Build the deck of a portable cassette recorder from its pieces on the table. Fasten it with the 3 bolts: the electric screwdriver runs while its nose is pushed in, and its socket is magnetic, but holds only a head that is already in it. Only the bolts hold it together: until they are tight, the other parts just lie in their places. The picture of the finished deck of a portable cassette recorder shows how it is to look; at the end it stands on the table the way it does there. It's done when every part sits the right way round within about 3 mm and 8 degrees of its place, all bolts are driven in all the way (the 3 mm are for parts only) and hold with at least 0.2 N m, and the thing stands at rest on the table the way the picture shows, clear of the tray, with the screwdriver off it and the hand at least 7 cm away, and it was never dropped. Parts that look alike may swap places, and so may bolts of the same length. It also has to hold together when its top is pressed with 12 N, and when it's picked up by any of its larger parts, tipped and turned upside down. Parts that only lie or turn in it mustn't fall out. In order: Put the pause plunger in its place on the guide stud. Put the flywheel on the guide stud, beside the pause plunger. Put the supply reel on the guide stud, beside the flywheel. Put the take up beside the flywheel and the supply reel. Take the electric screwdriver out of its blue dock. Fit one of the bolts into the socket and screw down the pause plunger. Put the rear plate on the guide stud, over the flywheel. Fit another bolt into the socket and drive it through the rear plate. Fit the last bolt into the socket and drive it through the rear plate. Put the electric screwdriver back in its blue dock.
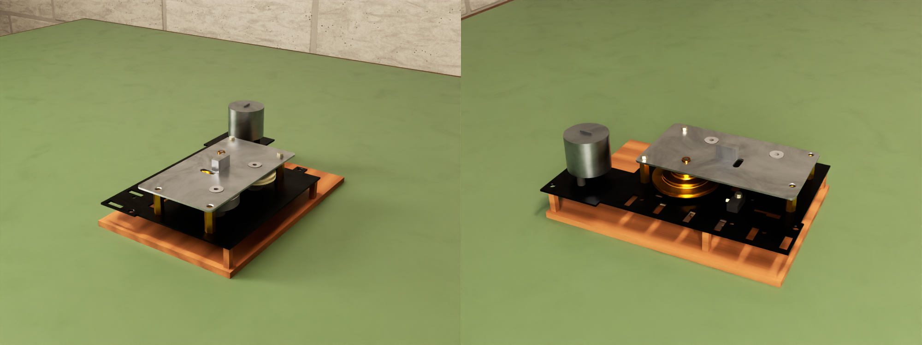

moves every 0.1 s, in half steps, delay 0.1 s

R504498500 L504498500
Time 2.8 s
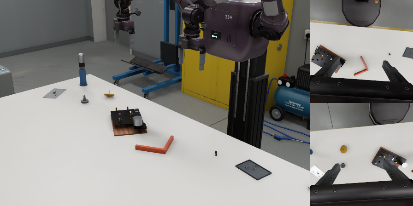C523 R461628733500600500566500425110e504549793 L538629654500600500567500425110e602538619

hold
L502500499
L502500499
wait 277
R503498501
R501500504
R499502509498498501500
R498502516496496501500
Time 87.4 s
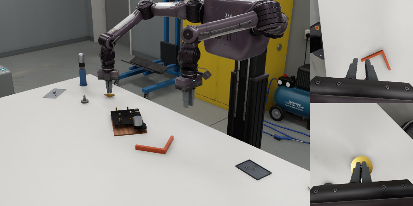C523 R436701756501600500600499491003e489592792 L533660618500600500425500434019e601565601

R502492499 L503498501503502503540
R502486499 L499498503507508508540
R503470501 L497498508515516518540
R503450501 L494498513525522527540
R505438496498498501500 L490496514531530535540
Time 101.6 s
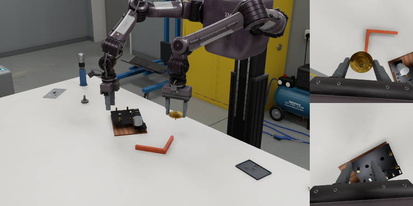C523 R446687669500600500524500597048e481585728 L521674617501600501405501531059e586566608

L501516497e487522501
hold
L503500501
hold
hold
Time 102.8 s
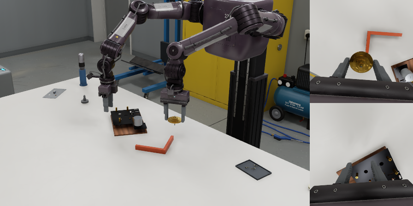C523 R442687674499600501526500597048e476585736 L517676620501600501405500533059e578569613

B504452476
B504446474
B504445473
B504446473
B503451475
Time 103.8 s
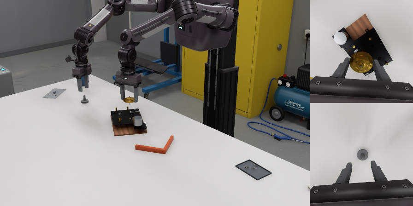C523 R404688737500600500541500591048e449585788 L468676672501600500412501548059e531569651

hold
hold
hold
hold
hold
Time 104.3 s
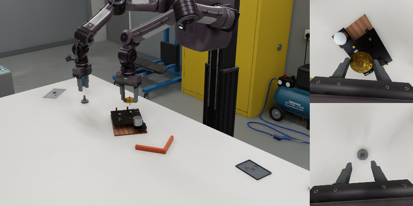C523 R404687736500600500541500591048e449585788 L469676671501600500412501548059e531569651

hold
hold
hold
hold
L503498501
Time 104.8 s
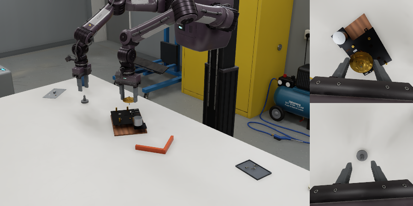C523 R404687736500600500541500591048e449585788 L469676671501600500412501548059e531569651

hold
hold
hold
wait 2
L504506499
L506514498
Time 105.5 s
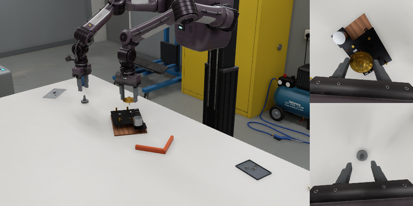C523 R404687736500600500541500591048e449585788 L469677671501600500412501548059e531569651

L506524498
L507530495500498500500e495538493
L507530497
L506522498
L504512499
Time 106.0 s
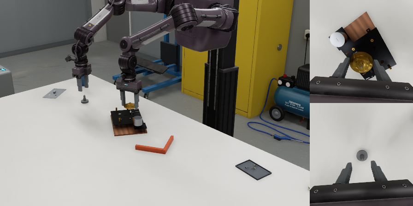C523 R404687736500600500541500591048e449585788 L470684670501600500412501547059e530576650

hold
hold
hold
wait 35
L503502501
L501512502
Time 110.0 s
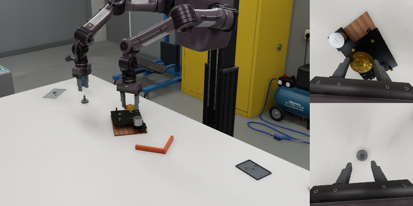C523 R404687736500600500541500591048e449585788 L470685670501600500412501547059e530576650

L501522502
L500530504499500503500
L500528504
L499518503
L500508500
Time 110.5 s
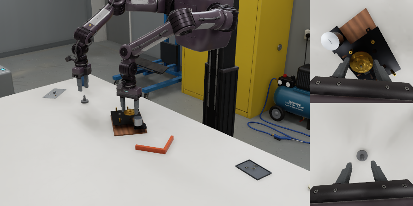C523 R404687736500600500541500591048e449585788 L469692671500600500412501547059e528581651

hold
hold
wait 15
L503500501
L503504501
L504506500
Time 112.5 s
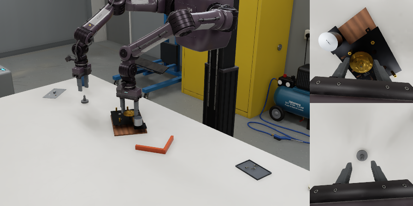C523 R404687736500600500541500591048e449585788 L469693671500600500412500547059e528581651

L503508501
L503508501
L503508501
L503508501
L503508501
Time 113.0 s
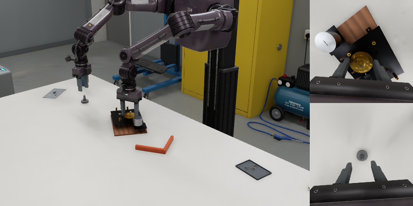C523 R404687736500600500541500591048e449585788 L469696671500600499412501547059e527583651

L503508501
L503508501
L502508499
L502506499
hold
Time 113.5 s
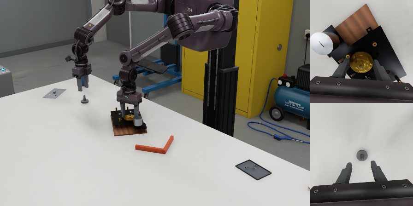C523 R404687736500600500541500591048e449585788 L469699671500600500412501547059e527585652

L502500499500500500500
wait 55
L503500501500500500514
L503500501500500500508
hold
hold
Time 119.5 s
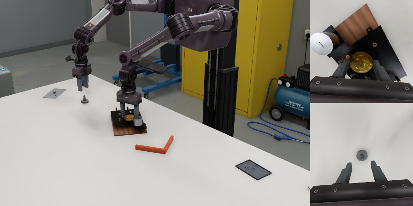C523 R404687736500600500541500591048e449585788 L469699671501600500412501547072e527585652

hold
hold
R503500501500500500486 L502496499
R503510501 L502490499
R505524502 L504480499e504500494
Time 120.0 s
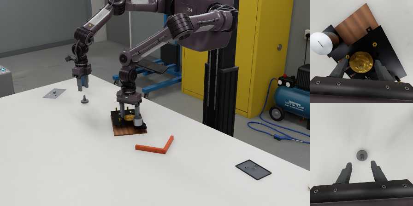C523 R404688736500600500541500591048e449586788 L469699671501600500412501547067e527585652

R505540502 L504462500
R505552502 L505448502
R505552502 L503444501
R503540501 L502448499
R503524501 L502468499
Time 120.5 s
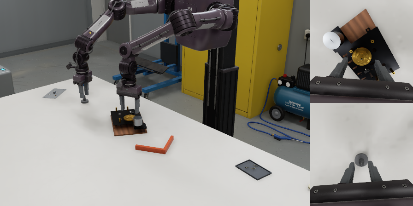C523 R404700737500600500541500591034e450593784 L469687671500600500412501547067e530578649

R504512499 L502486499
R504504499 L503496501
hold
R503498503500500500466
hold
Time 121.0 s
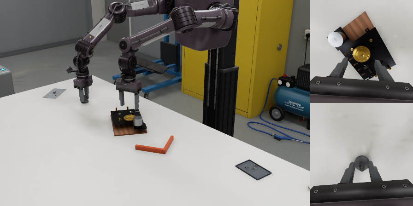C523 R405703736500600500541500591034e450595783 L469684671501600500412501547067e530577649

hold
R503496501
hold
hold
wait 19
R503496501 L502494499500500500492
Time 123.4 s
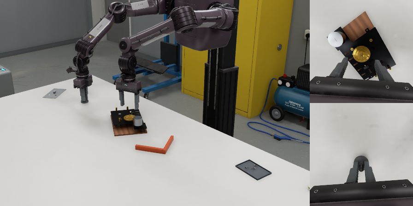C523 R404703736500600500541500591014e450595783 L469684671501600500412501547067e530577649

R503490501 L504486500
R503478501 L505474502501500502500
R505462502 L504464505508500505500
R506448500 L505460509517500511500
R509438496497498497500 L505462513531500518500
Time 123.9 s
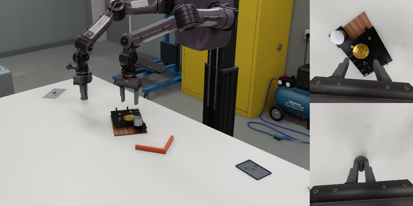C523 R404695736500600500541500591014e450590786 L470677672497600506412494547059e536574645

R519434488489496494500 L505468518542500525500
R538440477478494487500 L506476521551500532500
R557452465469490482500 L506480526557500536500
R572462453459486477500 L506482526559502535500
R581468448449484472500 L505480524559502535500
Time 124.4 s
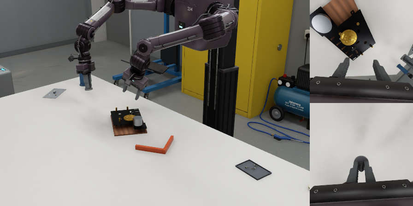C523 R416681728514596477535517592014e449585801 L471670678470581550420450533059e562585630

R585472448444484472500 L504478522559500535500
R585470448443484475500 L506476521559500537500
R584468446441486475500e512540553 L509476518559500537500
R586468446439488476500 L510476515557500536500e528568506
R588466449440488478500 L509476514551500532500
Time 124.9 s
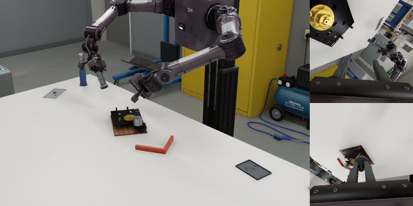C523 R439673713540566436531556577014e451594818 L472664683451529582444418496059e577603629

R586462450439490481500 L509480512542500527500
R585466453439494481500 L510490509531500518500
R579464455441496480500 L507492506520498512500
R571468462446496482500 L504496505511500506500
R559474469455498487500
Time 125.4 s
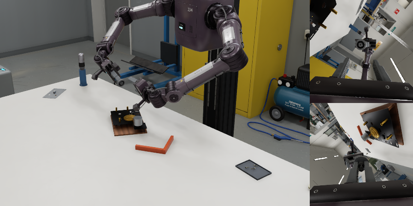C523 R461662700552516416539583540014e456611823 L474660685448500586457413474059e579613631

R541482478469500491500
R525490486481500495500
R513494495490500497500
hold
R503500501 L501498502
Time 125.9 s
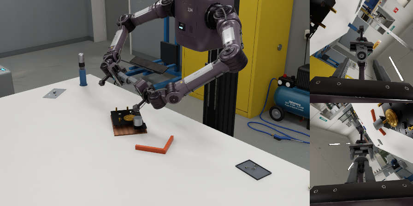C523 R467660697553500415543587526014e459618821 L474660685449500586457414474059e579613631

hold
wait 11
L501498504
L497498510
L492498518499498498500
L484498530
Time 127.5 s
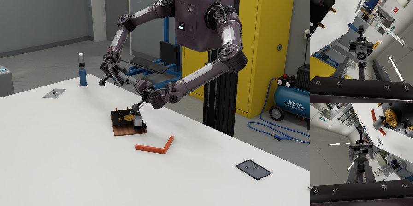C523 R467660696553500415543587526014e459618821 L472660687448500585457414474059e578613632

L480498538
L480498538
L482498532
L490498523
L497498514
